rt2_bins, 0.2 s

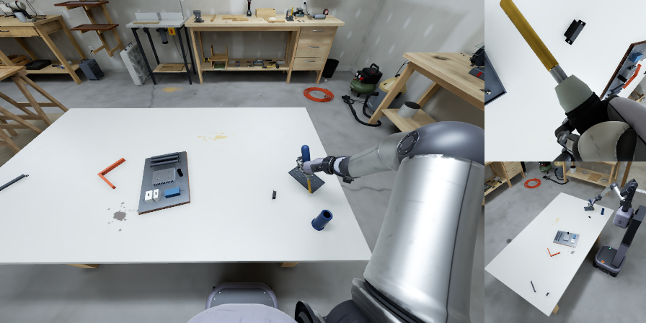R 585 -265 899, 90 1 -44, -20 90 -38, 0, tips 14 54 98, 17 60 105, 4 32 102, -10 48 102. Base. Head 0 50. Camera 129 -2 1435, 65 0 -76, 0 -100 0

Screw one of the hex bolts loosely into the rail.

0 131 123 128 133 119 103 255 128 128 128 128 128 128 128 128 128 128 128 128 128 128 128 128 128
